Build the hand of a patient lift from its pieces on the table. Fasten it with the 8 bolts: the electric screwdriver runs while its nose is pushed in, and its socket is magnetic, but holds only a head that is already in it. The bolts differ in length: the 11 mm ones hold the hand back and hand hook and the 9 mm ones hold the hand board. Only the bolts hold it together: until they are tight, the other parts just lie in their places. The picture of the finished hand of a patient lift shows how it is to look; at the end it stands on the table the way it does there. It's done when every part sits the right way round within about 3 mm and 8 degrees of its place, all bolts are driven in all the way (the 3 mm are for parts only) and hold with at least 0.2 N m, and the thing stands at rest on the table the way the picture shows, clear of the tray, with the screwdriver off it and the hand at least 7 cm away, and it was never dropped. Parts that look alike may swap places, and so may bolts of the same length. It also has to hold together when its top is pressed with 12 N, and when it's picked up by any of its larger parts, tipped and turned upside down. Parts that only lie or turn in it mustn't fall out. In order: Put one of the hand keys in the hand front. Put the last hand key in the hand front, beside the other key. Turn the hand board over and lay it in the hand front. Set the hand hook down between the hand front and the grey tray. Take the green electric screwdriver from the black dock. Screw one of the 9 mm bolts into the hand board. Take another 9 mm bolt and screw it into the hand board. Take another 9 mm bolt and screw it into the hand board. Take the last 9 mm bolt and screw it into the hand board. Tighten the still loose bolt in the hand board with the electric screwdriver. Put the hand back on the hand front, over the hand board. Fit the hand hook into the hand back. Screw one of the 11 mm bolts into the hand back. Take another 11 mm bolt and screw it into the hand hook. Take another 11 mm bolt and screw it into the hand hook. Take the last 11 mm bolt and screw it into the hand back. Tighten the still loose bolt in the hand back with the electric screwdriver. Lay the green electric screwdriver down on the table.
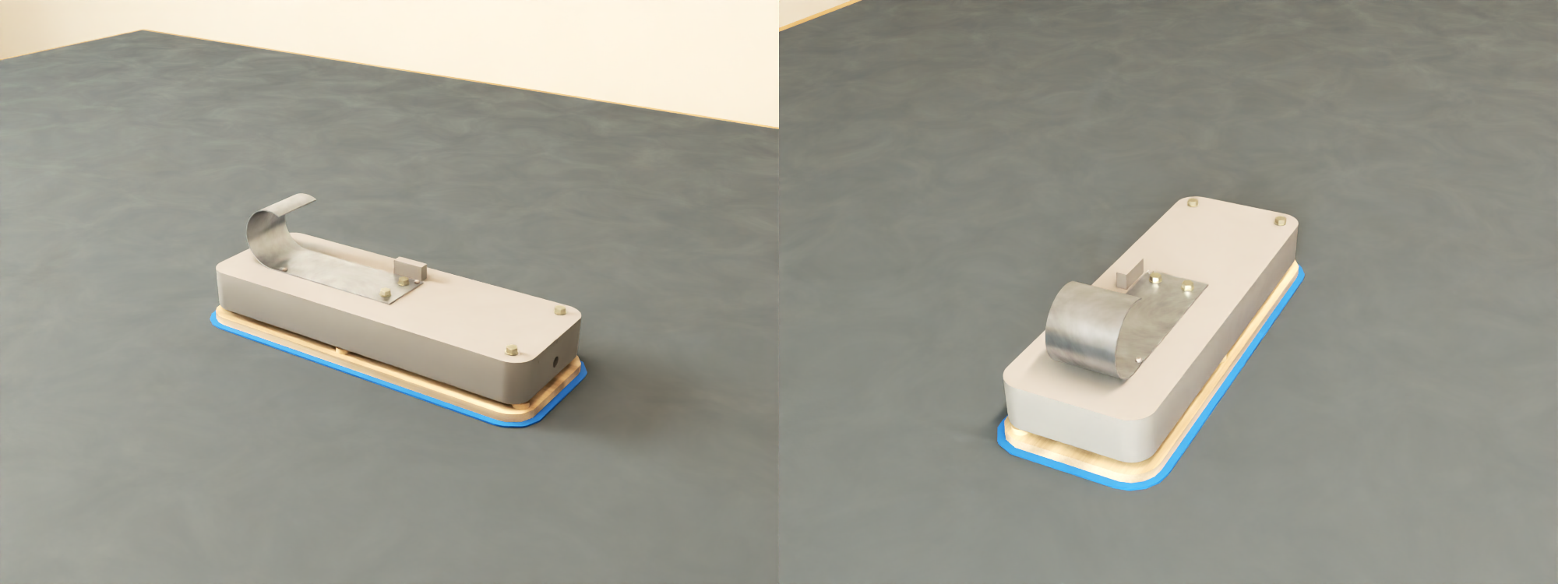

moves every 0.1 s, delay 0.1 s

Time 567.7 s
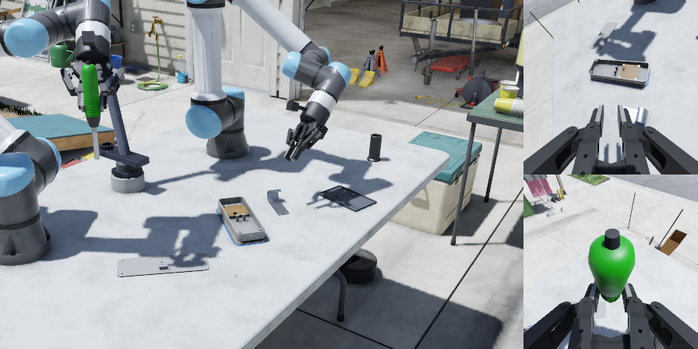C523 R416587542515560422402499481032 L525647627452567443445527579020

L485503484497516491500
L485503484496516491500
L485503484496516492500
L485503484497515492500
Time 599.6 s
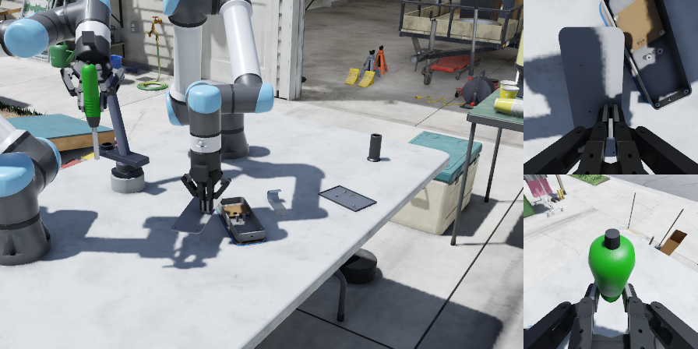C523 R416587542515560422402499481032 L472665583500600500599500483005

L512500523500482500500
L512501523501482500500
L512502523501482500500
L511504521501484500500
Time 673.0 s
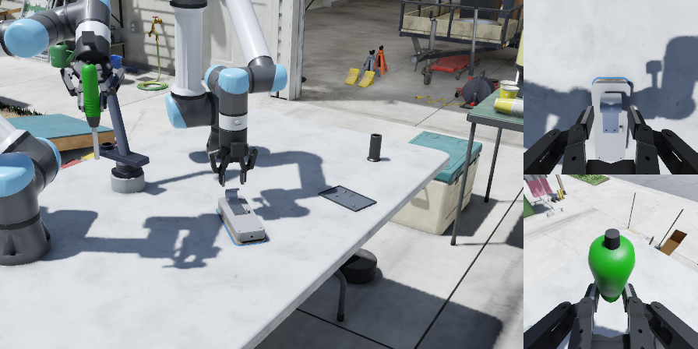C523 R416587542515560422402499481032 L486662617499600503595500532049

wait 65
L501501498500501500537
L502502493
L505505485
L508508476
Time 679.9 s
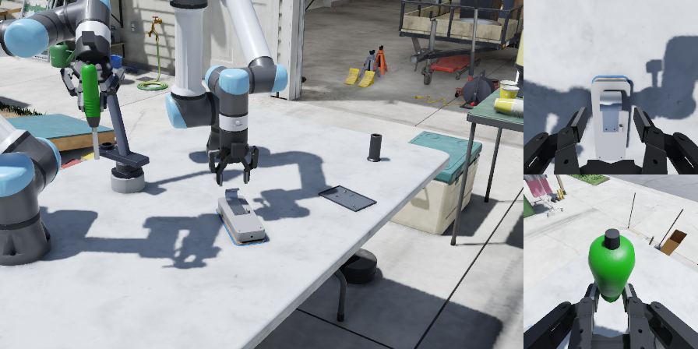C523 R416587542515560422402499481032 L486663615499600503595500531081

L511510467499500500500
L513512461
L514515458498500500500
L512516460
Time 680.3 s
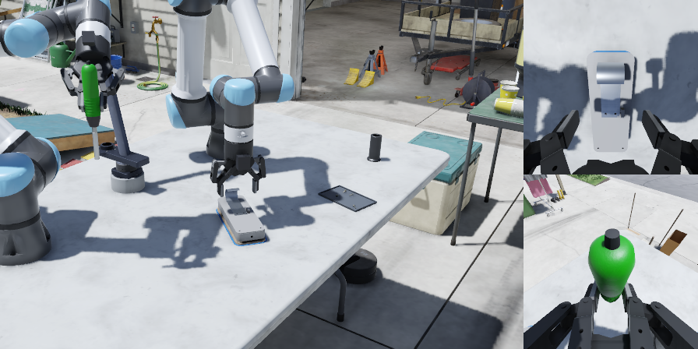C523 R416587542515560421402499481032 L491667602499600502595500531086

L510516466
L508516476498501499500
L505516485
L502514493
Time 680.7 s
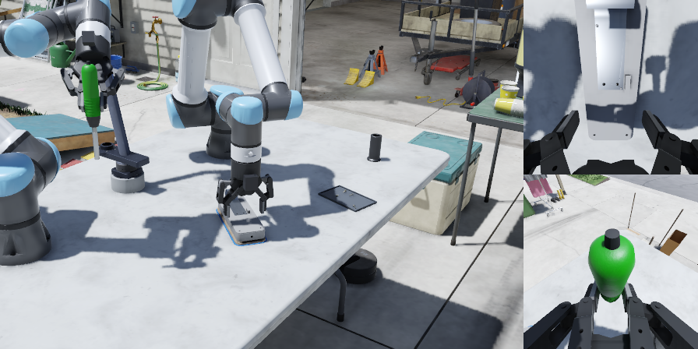C523 R416587542515560422402499481032 L495674587499600501595500531086

L501511497
L500507500
L500504500
L500502500
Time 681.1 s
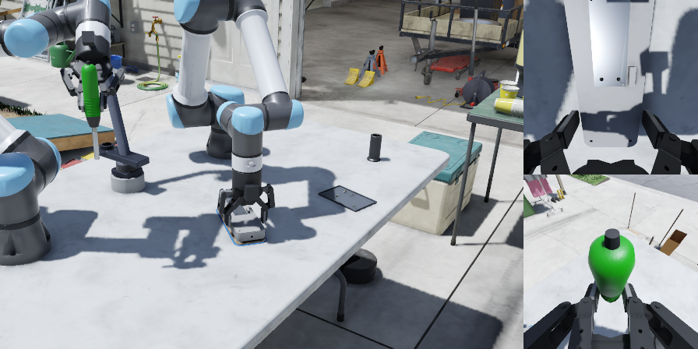C523 R416587542515560422402499481032 L496679585500600500595500531086

hold
hold
L500500500500500500484
hold
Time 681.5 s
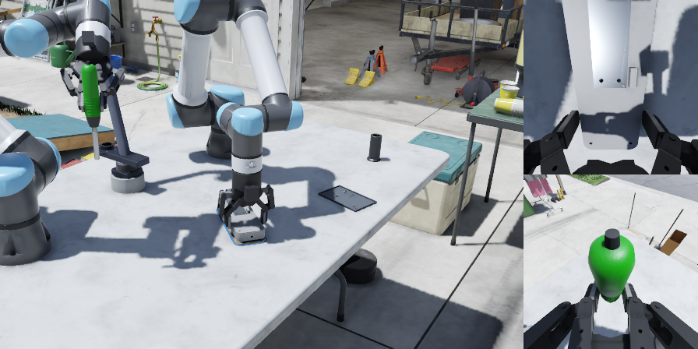C523 R416587542515560422402499481032 L496680585500600500595500531086

hold
hold
L499500500500500500510
hold
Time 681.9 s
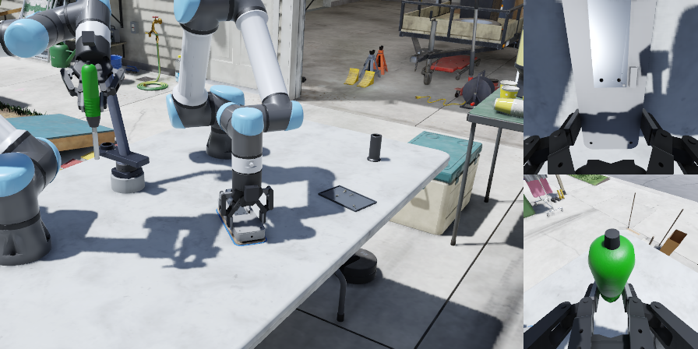C523 R416587542515560422402499481032 L496680585500600500595500531076

hold
hold
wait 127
R504500503 L501495500
R509501506500498500500 L501489501
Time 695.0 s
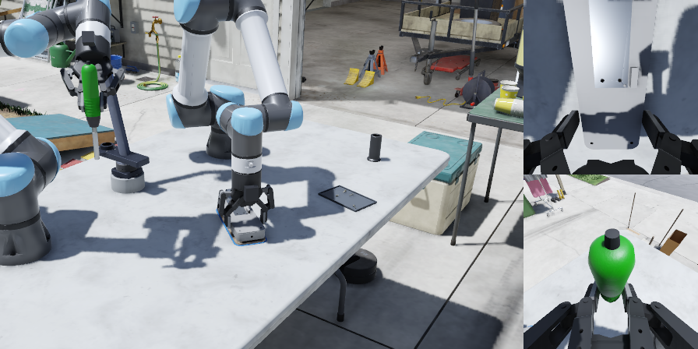C523 R416587542515560422402499481032 L496680585500600500595500531086

R517503511500496500500 L505481504501502500500
R525505517500495500500 L509475508502505500500
R532508522499493500500 L515469514503508499500
R537511526500492500500 L520467519504510499500
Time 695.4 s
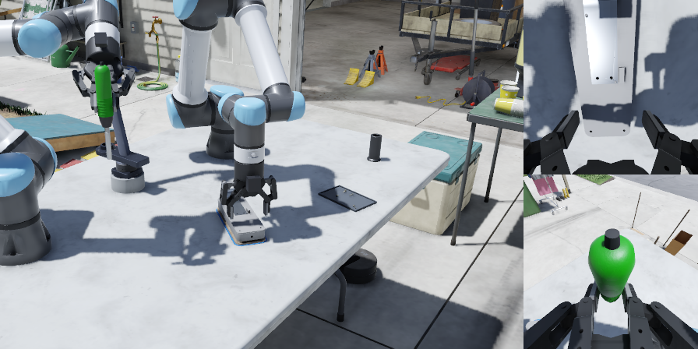C523 R423589547518560422403499476032 L498672587500600501596500527086

R540513528500491500500 L525469523505513499500
R540514528500491499500 L530475526505514499460
R539515527500491499500 L532483529505514499460
R539515527500490499500 L534489531506514499460
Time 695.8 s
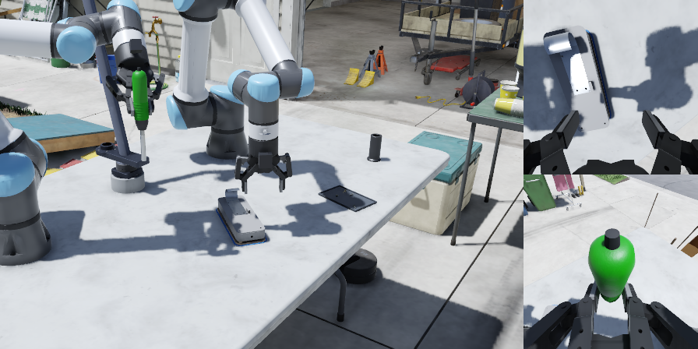C523 R440595558527560425406499465032 L509659597502600506600497509085

R539516527500490499500 L537495533506514498469
R539516526500491499500 L537498533506514498500
R539516527500491499500 L537499534506514499500
R538516528500490500500 L538500534505514499500
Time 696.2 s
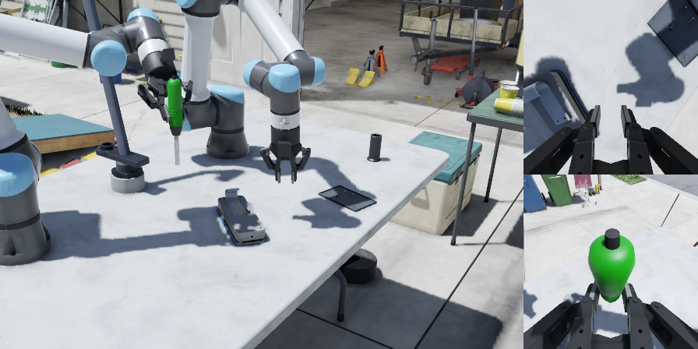C523 R457602570537560429411499454032 L524656611506599513599496488030

R538515527501490499500 L537500534505514498500
R539515527501490499500 L538500535506515498500
R538515526500490499500 L537501533505514498500
R538516526500491499500 L536504532505514498500
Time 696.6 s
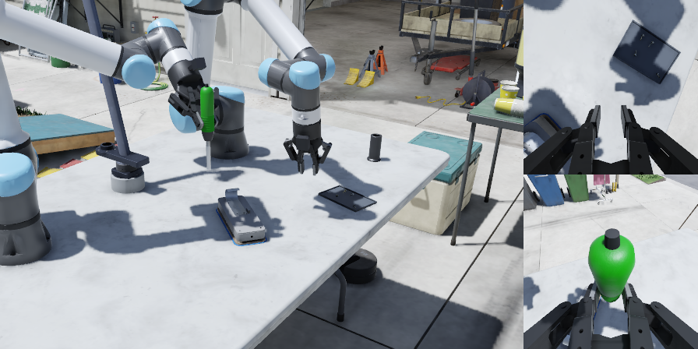C523 R474609583546560435419499442032 L540655626511598518594496466030

R539517526500491499500 L534511530506514498500
R538517526500491499500 L531518528505514498500
R535517524500491499500 L529527527505514498500
R529515520500492499500 L526532524505514498500
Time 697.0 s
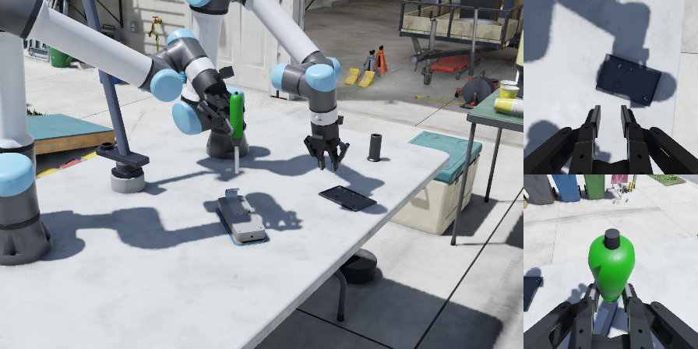C523 R491616594553560441426499432032 L555660640516596522584498446030

R521511514500494499500 L521533520504512498500
R514507509500496499500 L517531515503510498500
R508503505 L512524510502507498500
R503500502500499500500 L506517506
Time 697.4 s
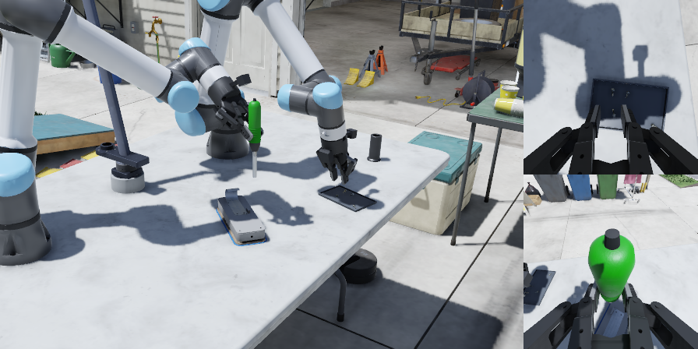C523 R500622601558560445432499426032 L564673649522595524573500432030

L502508502501501499500
L501503500
hold
hold
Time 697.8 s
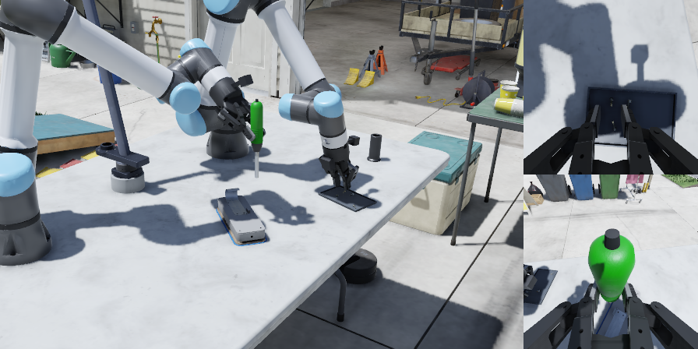C523 R501622602559560446433499426032 L566678650523594525571501430030

hold
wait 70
L500500500499500500479
L500500500498500501500
L500500500497501503500
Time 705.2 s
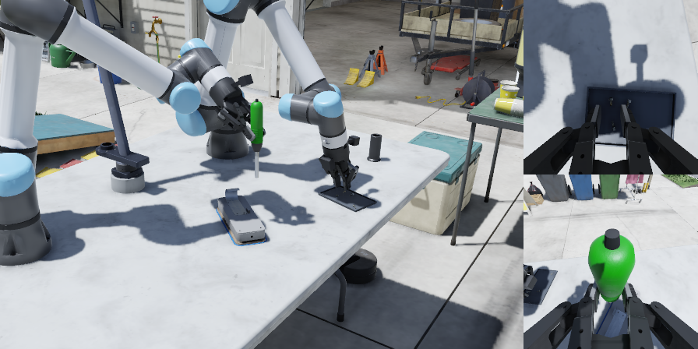C523 R501622601559560446433499426032 L566678650523594524571500430016

L501501500495501506500
L501502501493500508500
L501502501490501510500
L501501501489501511500
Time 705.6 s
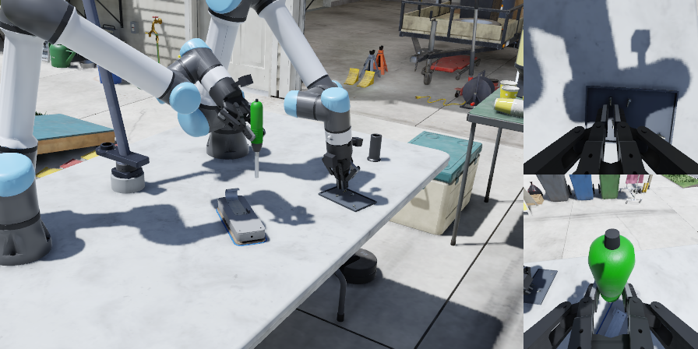C523 R501622601559560446433499426032 L566678650514598516571501429008

L501501502488501512500
L501501502488501513500
L501501501488501512500
L501501501489501511500
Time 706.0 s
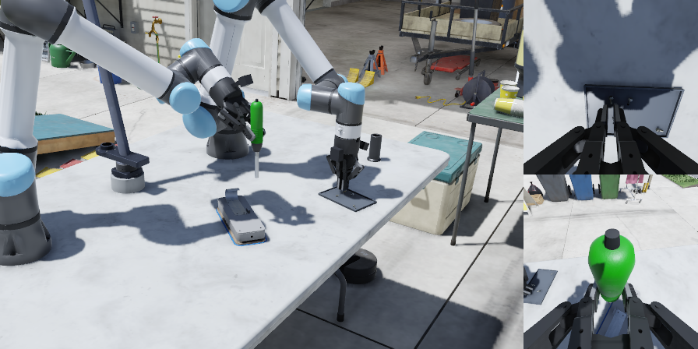C523 R501622601559560446433499426032 L567679651497600498569501428008

L501502501492501509500
R500500500 L501503501494500506500
L501504500497500503500
L500504500499500502500
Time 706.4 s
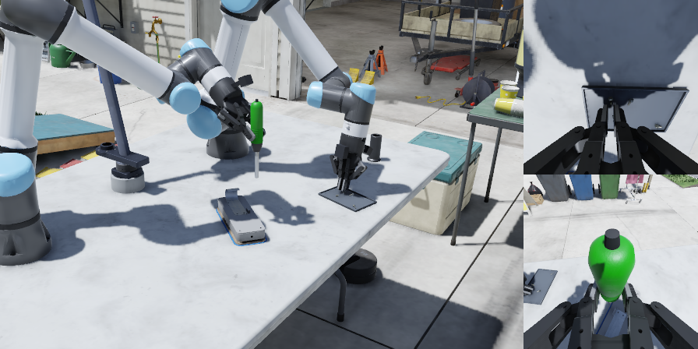C523 R501622601559560446433499426032 L567680651486598487569500427008

L500504500
L500503500
L500502500
L500501500
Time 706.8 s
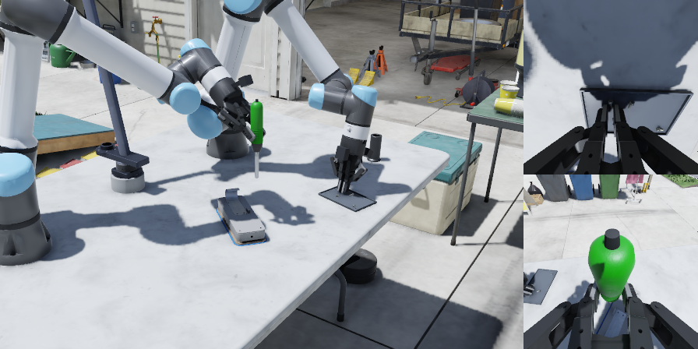C523 R501622601559560446433499426032 L567681651484598486569501427008

hold
hold
hold
hold
hold
hold
hold
hold
hold
L500501500
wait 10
L500502500500500500492
hold
hold
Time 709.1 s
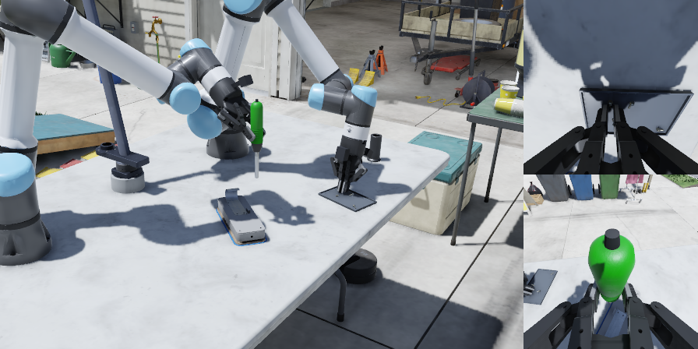C523 R501622601559560446433499426032 L567682651485598486569501427007

L500499501
hold
L500502500
hold
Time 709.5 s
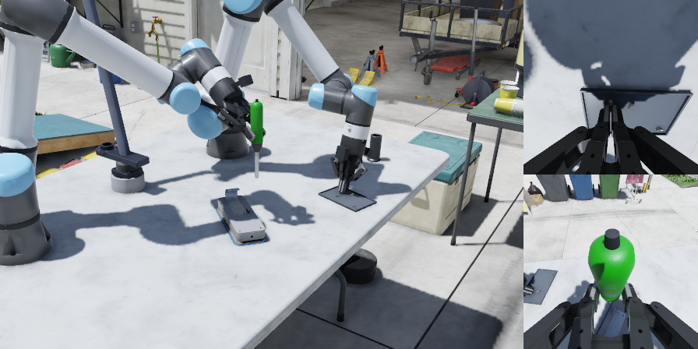C523 R501622601559560446433499426032 L567681651485598486569501427002

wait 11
L500499499
L500494499
L499488499499498501500
L498484499499495502500
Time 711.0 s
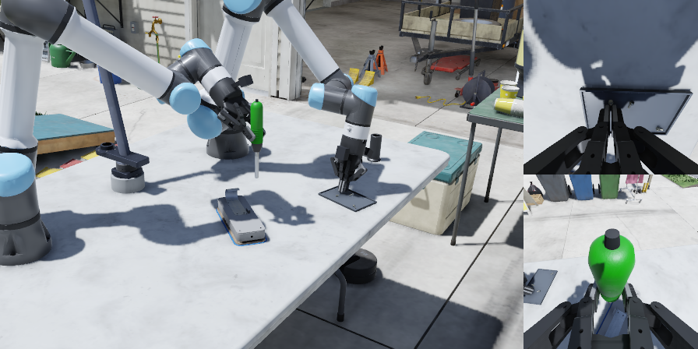C523 R501622601559560446433499426032 L567681651485598486569501427002

L497484498500491503500
L495487497500487505500
L494489496499484506500
L494491496499483507500
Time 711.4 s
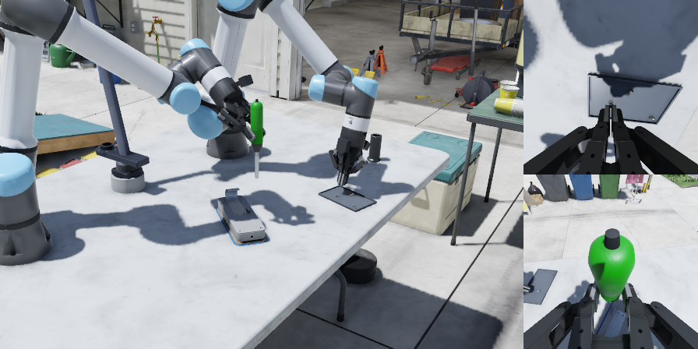C523 R501622601559560446433499426032 L566674650482597483578503437002

L494493496499483508500
L494493496499483508500
L493494496500483508500
L494494496500483508500
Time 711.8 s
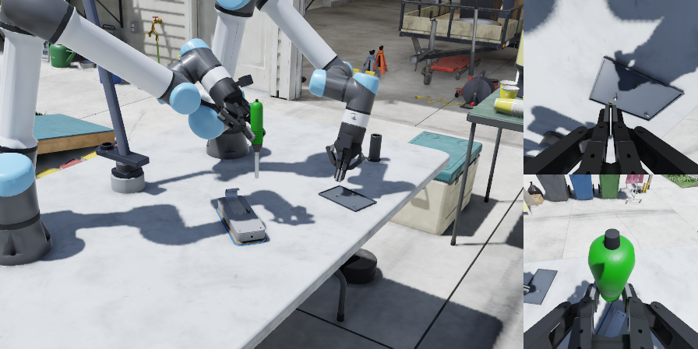C523 R501622601559560446433499426032 L563671648477595477591512459002

L494494496500483508500
L494493496500483508500
L493494497500483508500
L493494496500483509500
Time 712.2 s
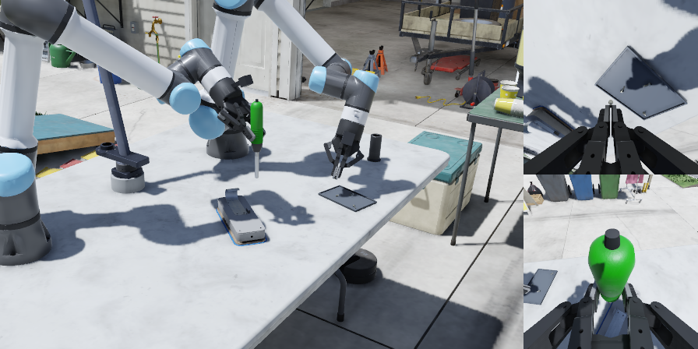C523 R501622601559560446433499426032 L560668647473592471596523484002

L494494496501483509500
L494494496501484510500
L493494496501484510500
L493495496501484510500
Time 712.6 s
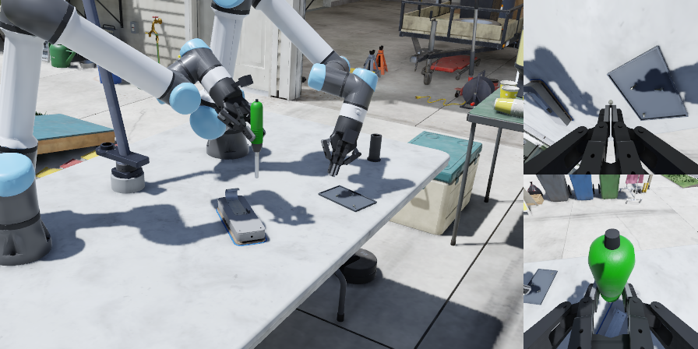C523 R501622601559560446433499426032 L557665645469588464593536509002

L493496496501484510500
L493496496501484510500
L493497495502484510500
L492499495502485511500
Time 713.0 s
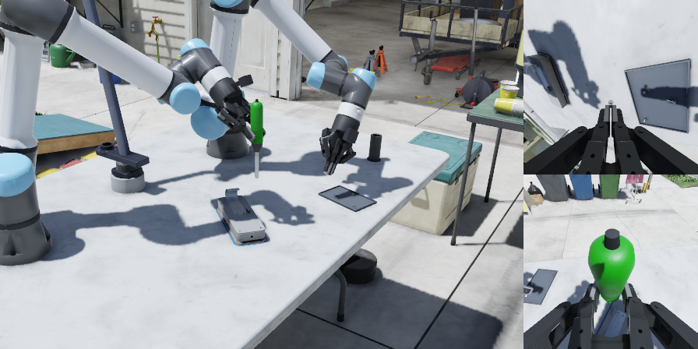C523 R501622601559560446433499426032 L554663643466584458581549532002

L492500495502485511500
L492500495502485511500
L492500495502485511500
L492500495502485512500
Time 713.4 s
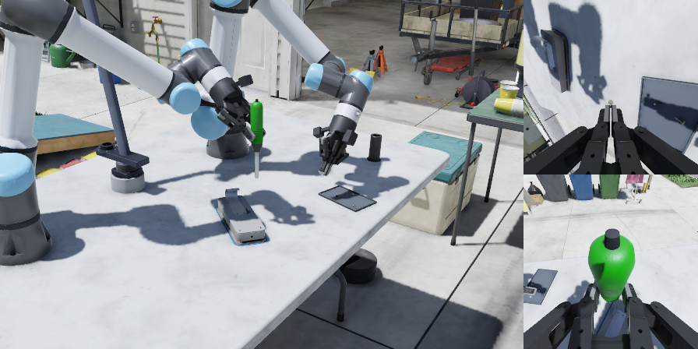C523 R501622601559560446433499426032 L550663640463579451560560553002

L492500495502485512500
L492500495502486512500
L492499494502486512500
L492499495502486513500
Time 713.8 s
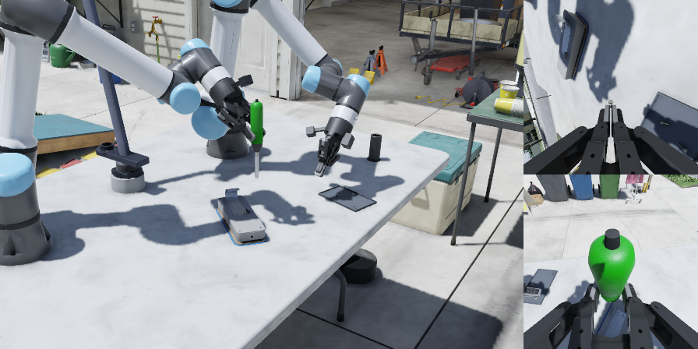C523 R501622601559560446433499426032 L547663638461575446538566565002

L491500495502486513500
L491500495502486513500
L492499495503487513500
L493499495503487513500
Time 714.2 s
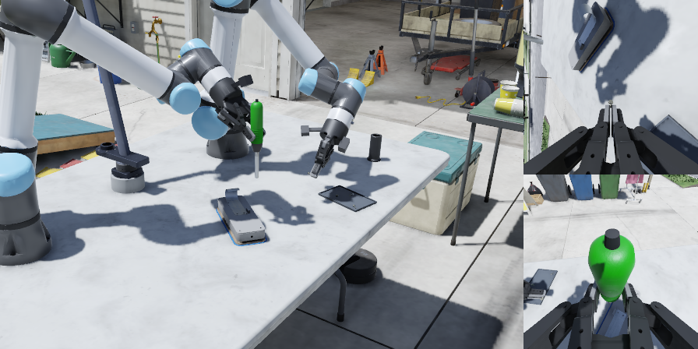C523 R501622601559560446433499426032 L543663636459569440509569572002

L492500495503487514500
L492501496503487513500
L492501496502487514500
L492502496502488514500
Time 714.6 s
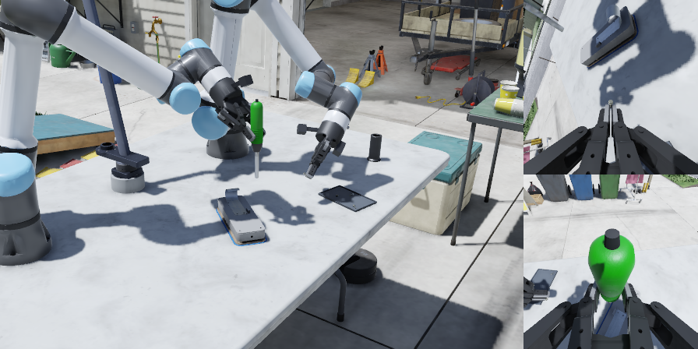C523 R501622601559560446433499426032 L540663634458563435481564575002

L493502495503488514500
L493503495503488514500
L493503496503489514500
L493502496503489515500
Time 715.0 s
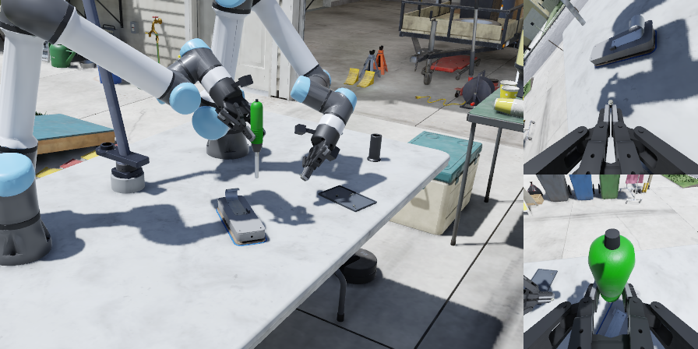C523 R501622601559560446433499426032 L537664632458557430454553571002

L492503496503489515500
L492503495503489515500
L493503495502489515500
L493503496502489515500
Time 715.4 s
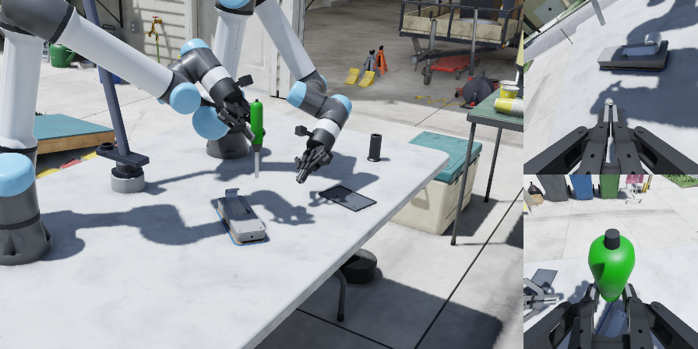C523 R501622601559560446433499426032 L533665630458551425432537564002

L493502496503489516500
L492502496503490516500
L493503496503491515500
L494503496502492513500
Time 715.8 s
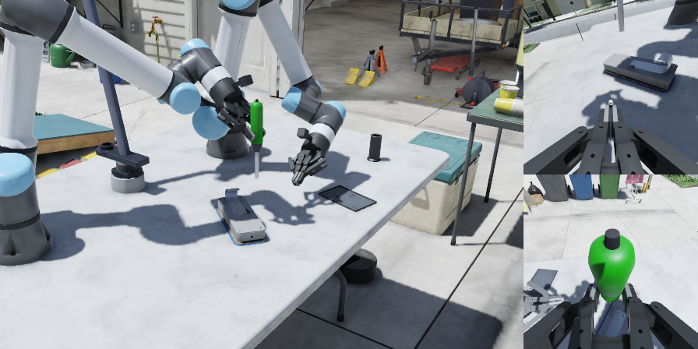C523 R501622601559560446433499426032 L530666628459544420416516552002

L495502497501494510500
L497501498501496507500
L499500499501498504500
hold
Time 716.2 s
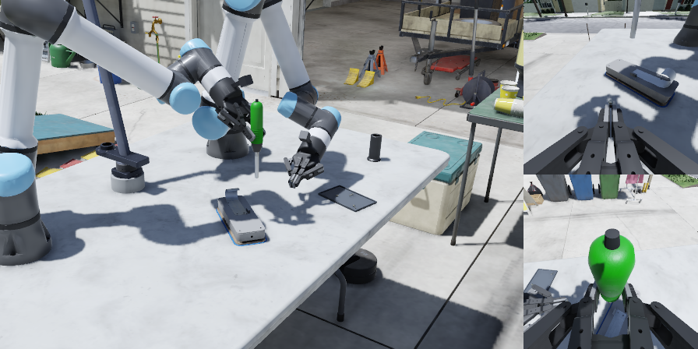C523 R501622601559560446433499426032 L528667626460540418410501544002

L500500500
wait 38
R500499501
R503499503
R507499507
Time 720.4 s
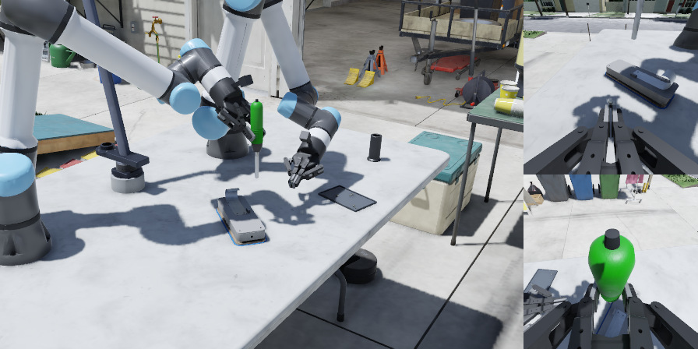C523 R501622602559560446433499426032 L528667626460540418410500544002

R514500512
R519500518
R524500523
R528502526
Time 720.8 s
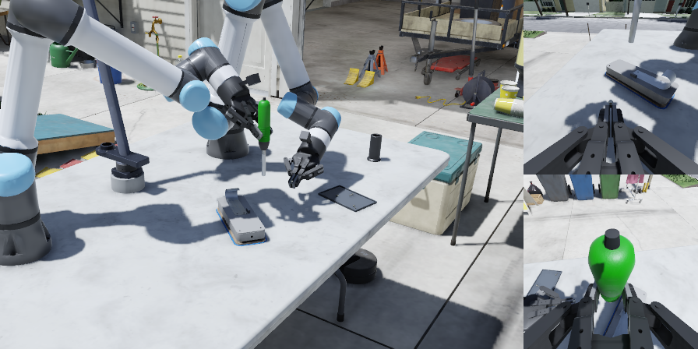C523 R507622607558560446433499426032 L528667626460540418410500544002

R529507527
R528511526501499499500
R524514522
R518514517
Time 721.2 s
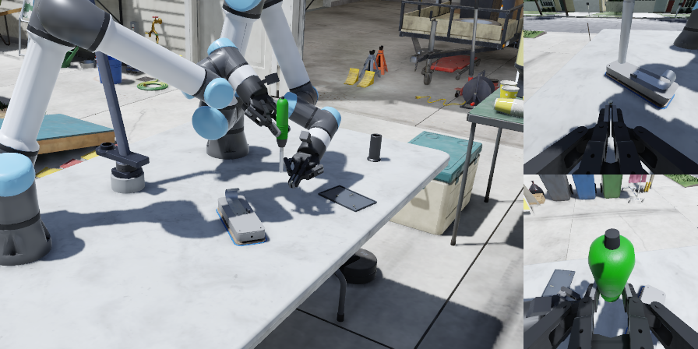C523 R520626619558561446432499426032 L528667626460540418410500544002

R512511512
R508507507
R504503503
hold
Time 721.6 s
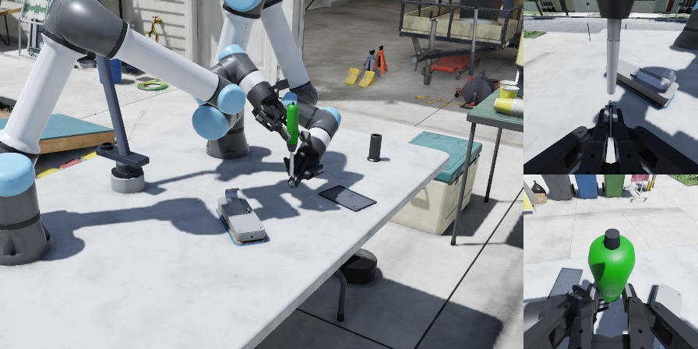C523 R525630624559560446433500426032 L528667626460540418410500544002

hold
hold
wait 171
R500500501
R499502501
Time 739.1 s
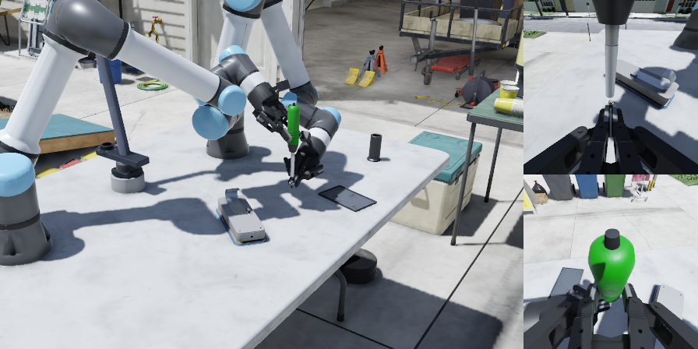C523 R525631624559560447433500426032 L528667626460540418410500544002

R499504500
R500504500
R500504500
R500503501
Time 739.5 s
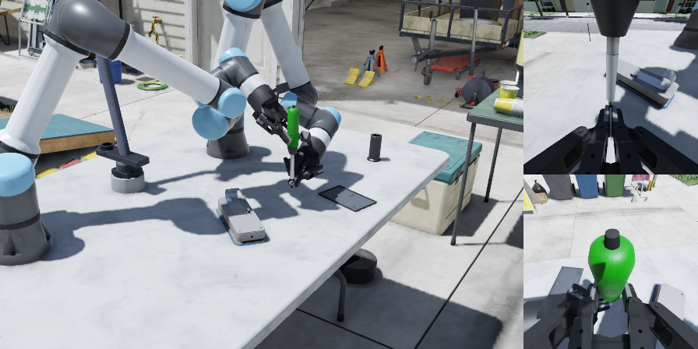C523 R525633624559560447433500426032 L528667626460540418410500544002

R500503501
R500502500
R499502500
hold
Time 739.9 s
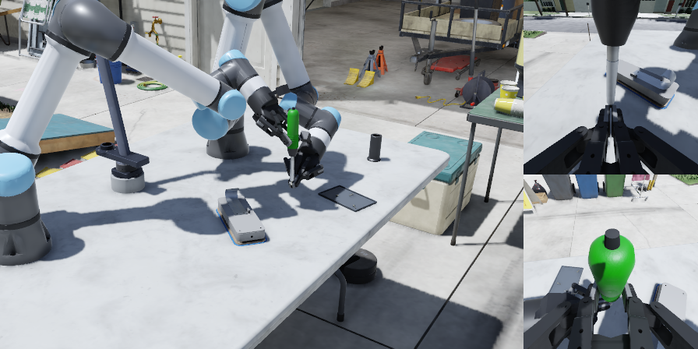C523 R525634624559560447433500426032 L528667626460540418410500544002

R500501500 L500499500
hold
hold
R500502500
hold
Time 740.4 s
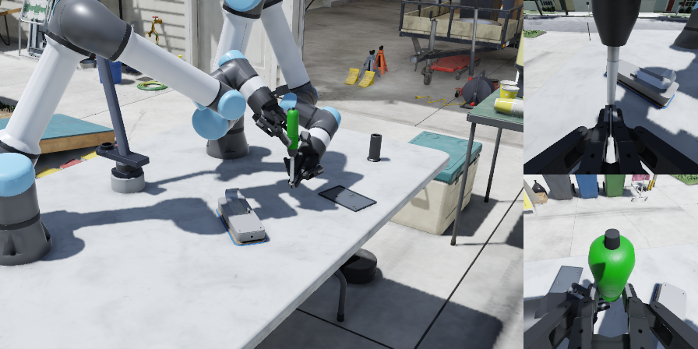C523 R525634624559560447433500426032 L528667626460540418410500544002

hold
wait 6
R500501500500499500500
R500501500500497500500
R500501499500493500500
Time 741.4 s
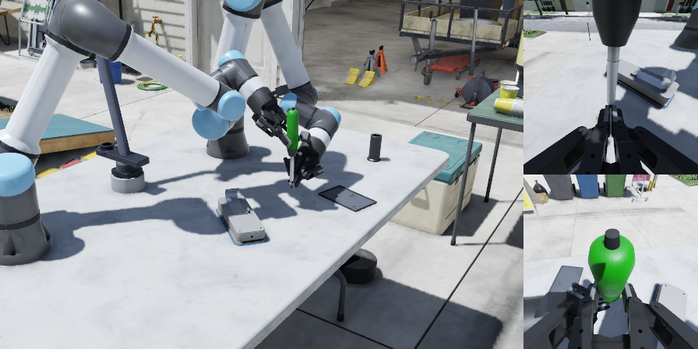C523 R525634624560560447434500424032 L528667626460540418410500544002

R500501499500490500500
R499501499500487501500
R499501499500484501500
R500501499500482500500
